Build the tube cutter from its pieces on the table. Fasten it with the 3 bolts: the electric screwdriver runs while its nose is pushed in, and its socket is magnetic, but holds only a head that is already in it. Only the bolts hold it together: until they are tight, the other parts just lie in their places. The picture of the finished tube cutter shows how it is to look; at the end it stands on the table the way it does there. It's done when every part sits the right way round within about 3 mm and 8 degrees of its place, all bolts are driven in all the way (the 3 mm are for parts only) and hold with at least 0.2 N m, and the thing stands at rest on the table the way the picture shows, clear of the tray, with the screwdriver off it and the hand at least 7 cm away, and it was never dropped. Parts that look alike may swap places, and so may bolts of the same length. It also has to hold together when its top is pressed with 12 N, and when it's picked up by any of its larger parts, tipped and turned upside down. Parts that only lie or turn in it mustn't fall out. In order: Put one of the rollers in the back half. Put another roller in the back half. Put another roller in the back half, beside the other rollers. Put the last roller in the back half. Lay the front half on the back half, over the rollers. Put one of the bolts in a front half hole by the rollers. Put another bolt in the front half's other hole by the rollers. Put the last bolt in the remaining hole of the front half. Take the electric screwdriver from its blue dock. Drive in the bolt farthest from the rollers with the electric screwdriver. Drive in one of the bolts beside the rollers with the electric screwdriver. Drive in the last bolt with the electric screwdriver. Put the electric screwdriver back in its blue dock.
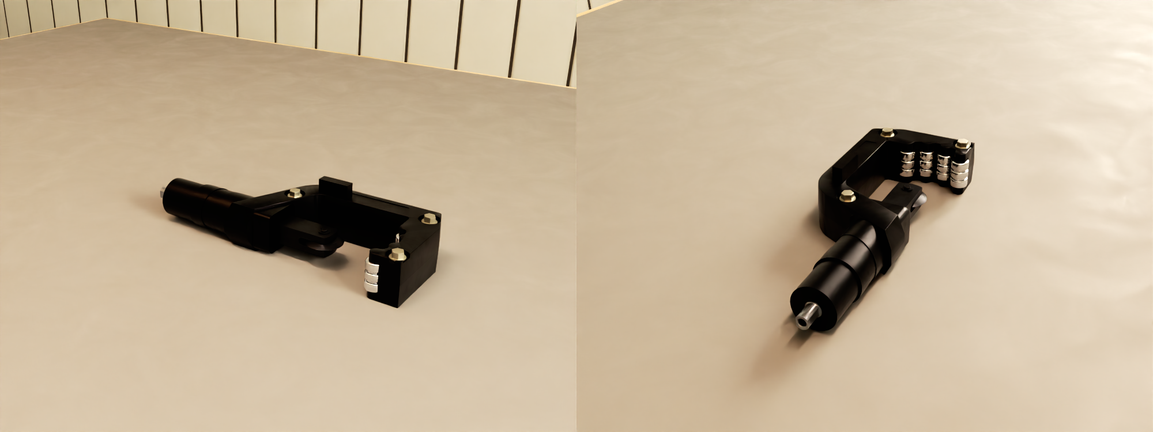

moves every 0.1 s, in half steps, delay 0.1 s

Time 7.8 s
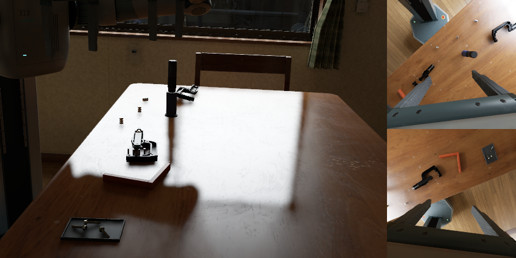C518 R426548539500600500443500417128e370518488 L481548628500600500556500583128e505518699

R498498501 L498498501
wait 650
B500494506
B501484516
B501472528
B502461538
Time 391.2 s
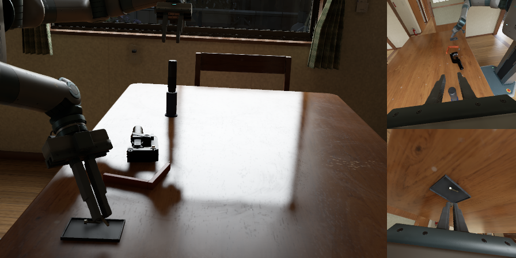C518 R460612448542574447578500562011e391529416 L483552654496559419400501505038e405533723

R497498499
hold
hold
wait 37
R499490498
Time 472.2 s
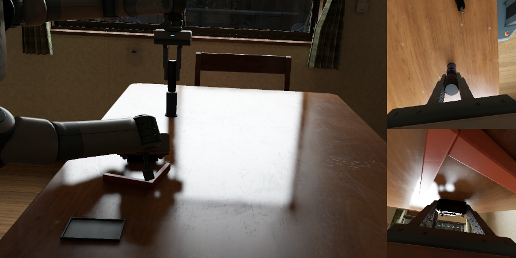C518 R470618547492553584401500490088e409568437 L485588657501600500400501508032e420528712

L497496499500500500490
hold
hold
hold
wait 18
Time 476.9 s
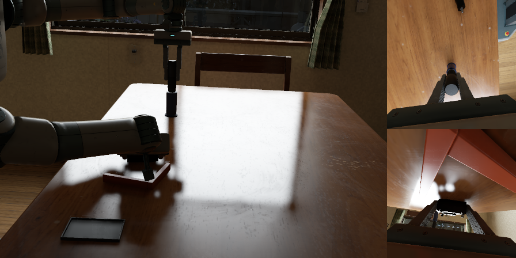C518 R470618547492553584401500490088e409568437 L485588657501600500400501508032e420528712

hold
hold
hold
hold
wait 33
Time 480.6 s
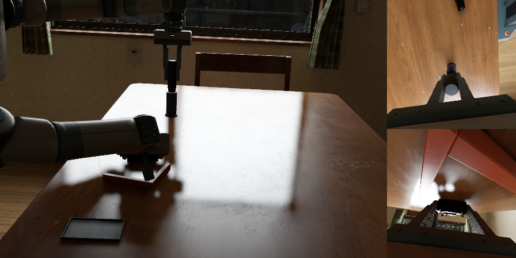C518 R470618547492553584401500490088e409568437 L485588657501600500400501508032e420528712

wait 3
L497490499
L496482500
L496462500
L496442500
L497426499
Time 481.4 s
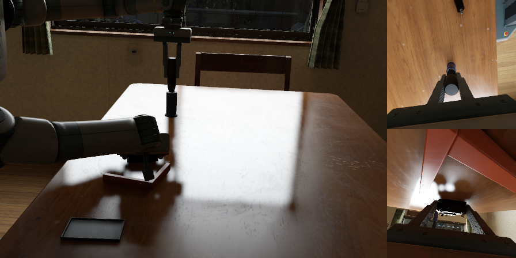C518 R470618547492553584401500490088e409568437 L485585657501600500400501508032e420527712

L497418499
L500416500
L501416502
L498420496
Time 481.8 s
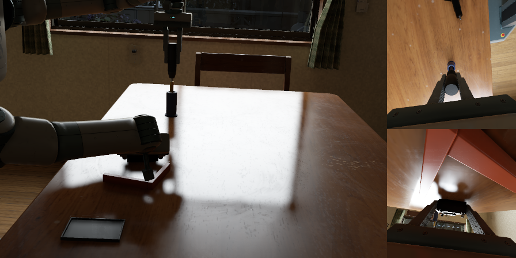C518 R470618547492553584401500490088e409568437 L485571657501600500400501508032e421522711

L497426488e512454482
L492442467e514448478
L489460446
L481486419
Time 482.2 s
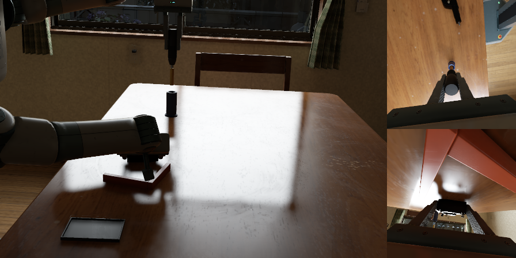C518 R470618547492553584401500490088e409568437 L485560654501600500400501508032e422515708

L477506399
L474518382e546498447
L473522376
L473522376
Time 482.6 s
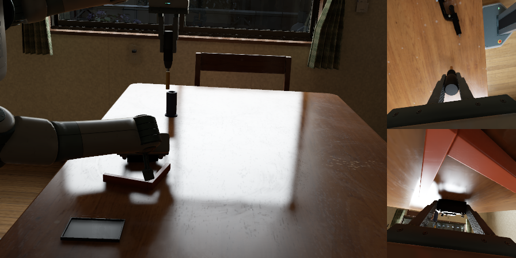C518 R470618547492553584401500490088e409568437 L482561636501600500400501508032e428512702

L474520378
L473518376
L473518376e551496418
L473520376
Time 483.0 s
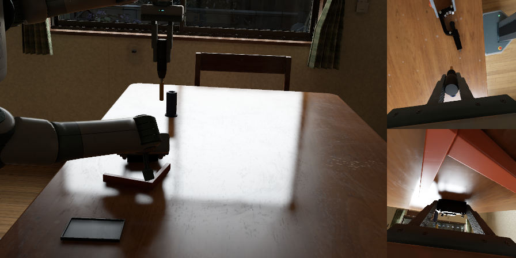C518 R470618547492553584401500490088e409568437 L478565614501600500400501508032e437512690

L474520378
L474524378
L477524379
L477526390
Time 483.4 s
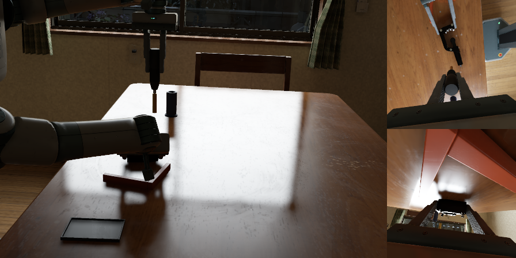C518 R470618547492553584401500490088e409568437 L473570592501600500400501508032e446512674

L479526404
L483522433
L490516458
L494508481
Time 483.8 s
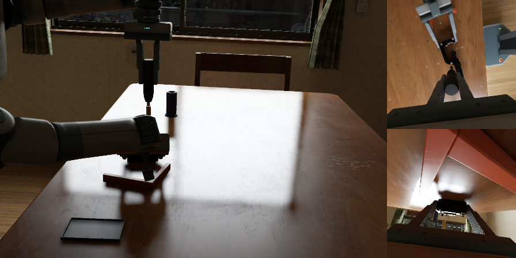C518 R470618547492553585401500490088e409568437 L470575576501600500400501508032e451514659

hold
L497498499
hold
hold
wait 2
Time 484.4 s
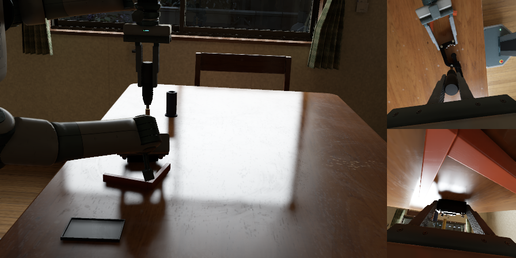C518 R470618547492553585401501490088e409568437 L470576574501600500400501508032e452515657

hold
hold
hold
hold
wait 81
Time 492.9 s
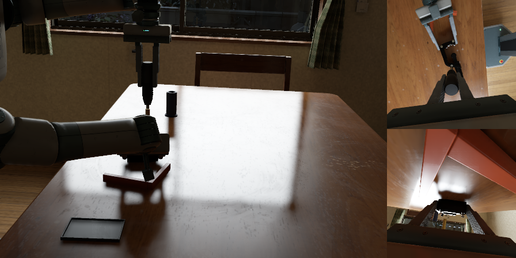C518 R470618547492553585401501490088e409568437 L470576574501600500400501508032e452515657

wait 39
L495498498
L491500495502500499500
L491502491
L494504492
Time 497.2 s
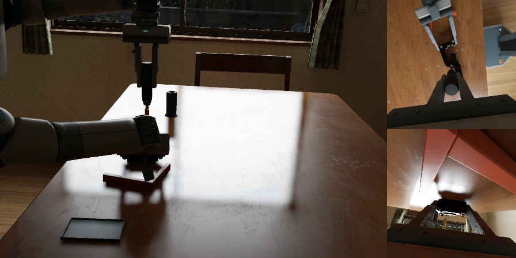C518 R470618547492553585401501490088e409568437 L470576573501600500400501508032e452515657

L495504494
hold
L496502500
L496502500
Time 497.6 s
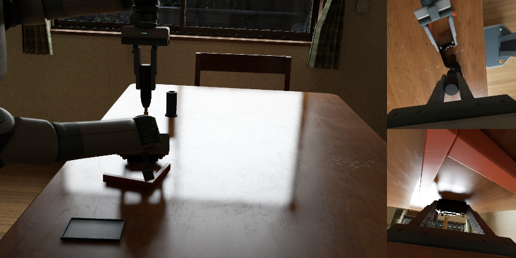C518 R470618547492553585401501490088e409568437 L469577572502600500400501508032e453515655

L497504499
L499504498
L500504500
hold
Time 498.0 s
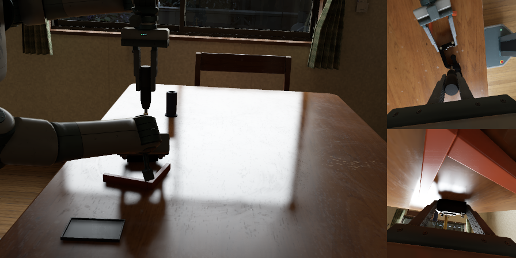C518 R470618547492553585401501490088e409568437 L469578572502600500400502508032e453516655

L499504503
L499506503
hold
L496506502
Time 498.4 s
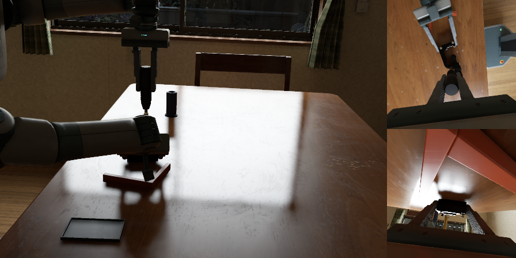C518 R470618547492553585401501490088e409568437 L469579572501600500400501508032e453516655

hold
L498506501
hold
hold
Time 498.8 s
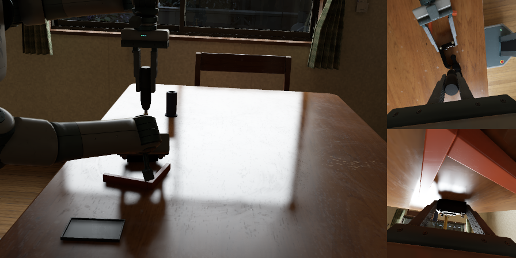C518 R470618547492553585401501490088e409568437 L469579572501600501400501508032e453516655

L498504501500500500500
hold
hold
hold
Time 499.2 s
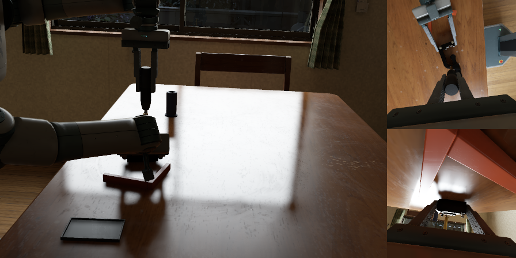C518 R470618547492553585401501490088e409568437 L469579572501600501400501508032e453516654

L498504501
L497508499
L496510502
hold
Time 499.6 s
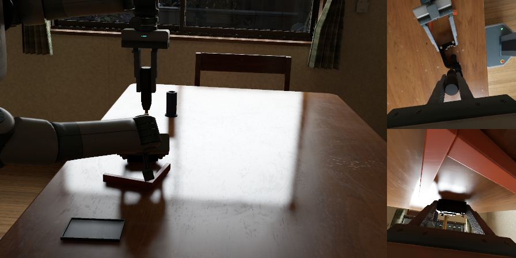C518 R470618547492553585401501490088e409568437 L469580572502600501400502508032e453516654

L496504502
L496508500
L496510500
L496510500
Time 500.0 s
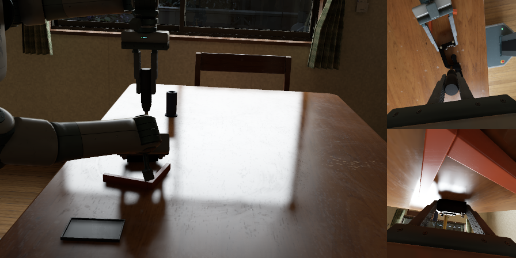C518 R470618547492553585401501490088e409568437 L469580572502600501400502508032e453517654

hold
L496510502
hold
L496510502
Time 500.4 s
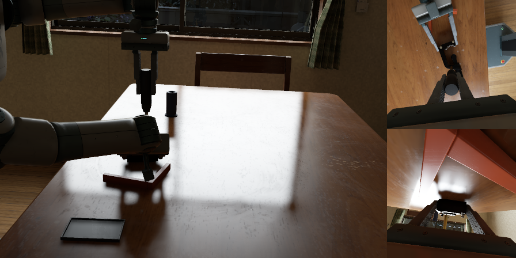C518 R470618547492553585401501490088e409568437 L469581572502600501400502508032e453517654

hold
L496510500
L496510500
L496512500
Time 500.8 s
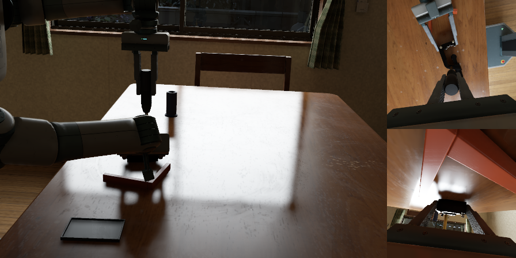C518 R470618547492553585401501490088e409568437 L470581572502600501400502508032e453517655

hold
hold
hold
hold
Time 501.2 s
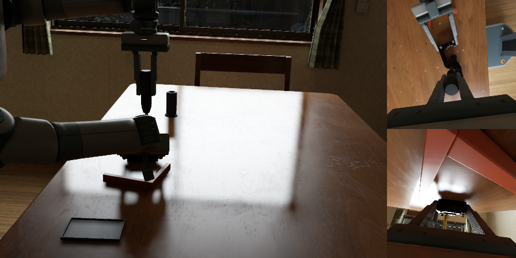C518 R470618547492553585401501490088e409568437 L469581572502600501400502508032e453518654

L496510502
L496510502
L496512502
hold
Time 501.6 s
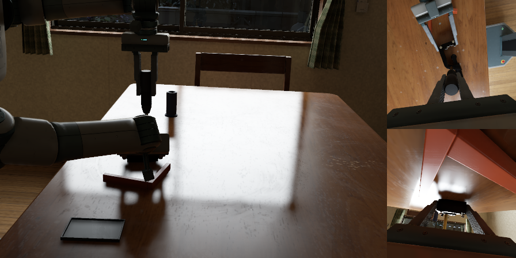C518 R470618547492553585401501490088e409568437 L470582572502600501400502508032e453518654

hold
hold
hold
L496510500
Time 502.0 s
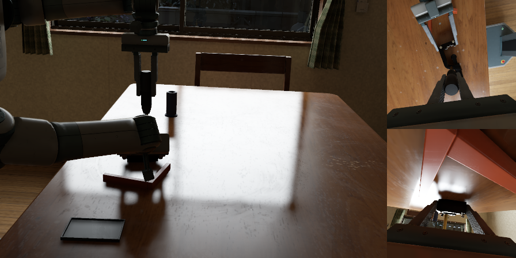C518 R470618547492553585401501490088e409568437 L470582572502600501400502508032e453518655

hold
hold
hold
hold
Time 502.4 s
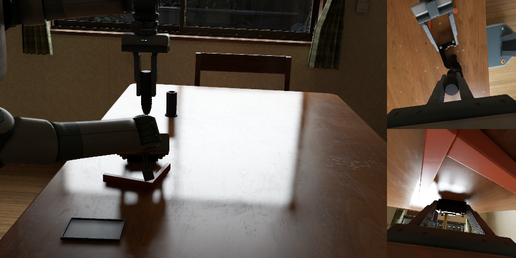C518 R470618547492553585401501490088e409568437 L470582572502600501400502508032e453518654

Le505558496
hold
hold
L496510502
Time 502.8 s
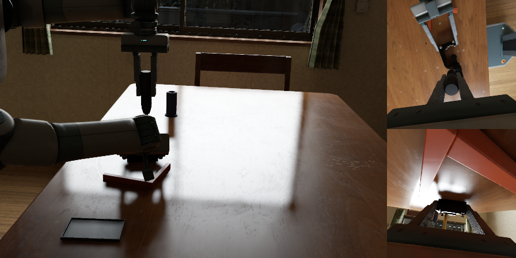C518 R470618547492553585401501490088e409569437 L470582572502600502400502508032e454523654

hold
hold
hold
hold
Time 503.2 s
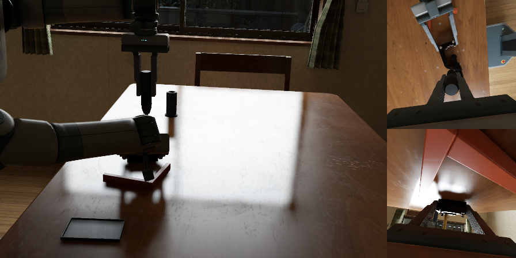C518 R470618547492553585401501490088e409569437 L470582572502600501400502508032e454524654

hold
hold
hold
hold
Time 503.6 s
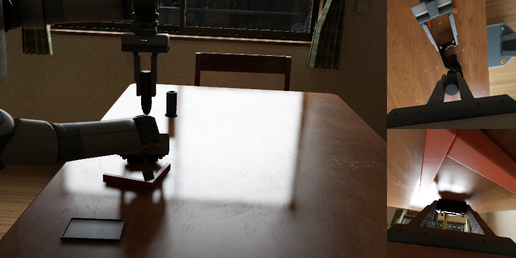C518 R470618547492553585401501490088e409569437 L470582572502600501400502508032e454524654

hold
hold
hold
hold
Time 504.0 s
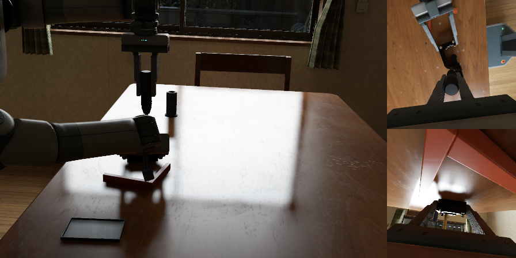C518 R470618547492553585401501490088e409569437 L470582572502600501400502508032e454524654

hold
hold
hold
hold
hold
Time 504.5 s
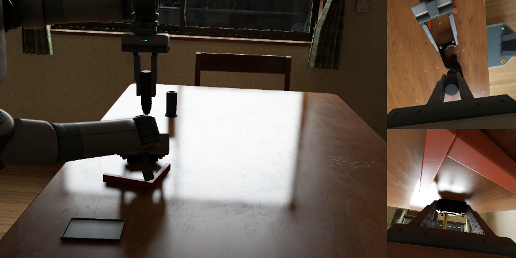C518 R470618547492553585401501490088e409569437 L470582572502600501400502508032e454524654

hold
hold
hold
hold
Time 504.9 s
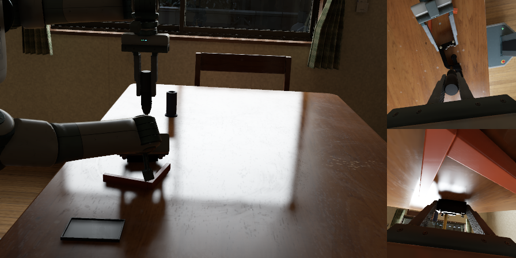C518 R470618547492553585401501490088e409569437 L470582572502600501400502508032e454524654

hold
hold
hold
hold
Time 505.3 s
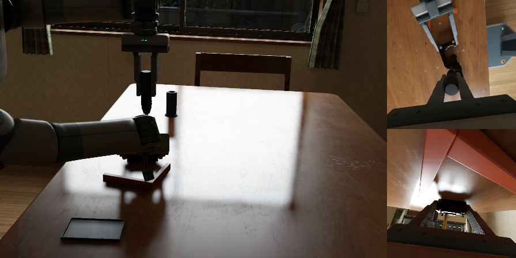C518 R470618547492553585401501490088e409569437 L470582572502600501400502508032e454524654

hold
hold
hold
hold
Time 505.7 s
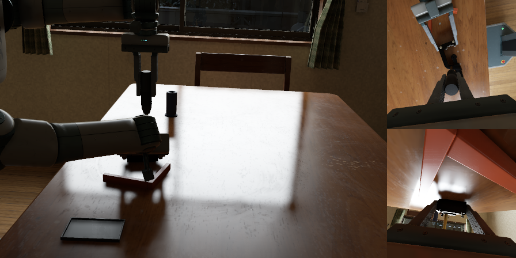C518 R470618547492553585401501490088e409569437 L470582572502600501400502508032e454524654

hold
hold
hold
L496502502
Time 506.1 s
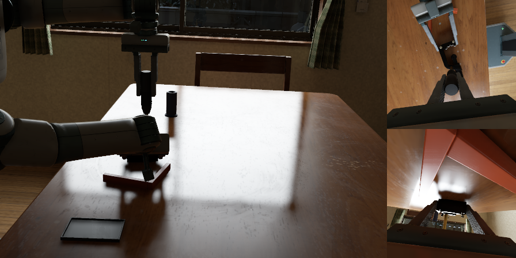C518 R470618547492553585401501490088e409569437 L470582572502600501400502508032e454524654

L496492502
L500476489
L504460474
L510450445
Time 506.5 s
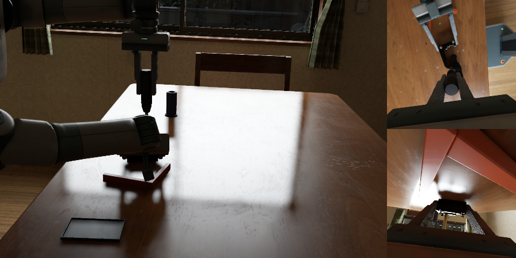C518 R470618547492553585401501490088e409569437 L470581572502600501400502508032e454523654

L518452418
L522472402
L525488399
L518500418
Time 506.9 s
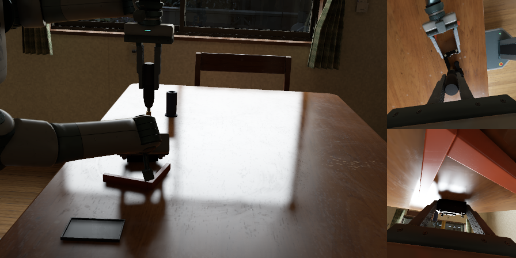C518 R470618547492553585401501490088e409569437 L473574559500600501400500508032e455519641

L510506445
L504506474
L500502491
hold
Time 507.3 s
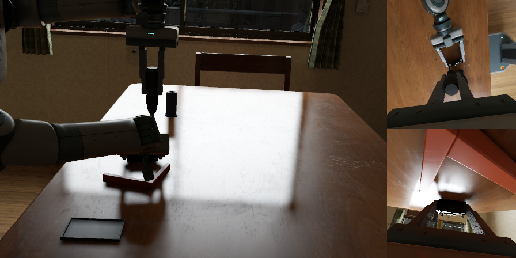C518 R470618547492553585401501490088e409569437 L476575547501600501400501508032e455519629

hold
hold
hold
hold
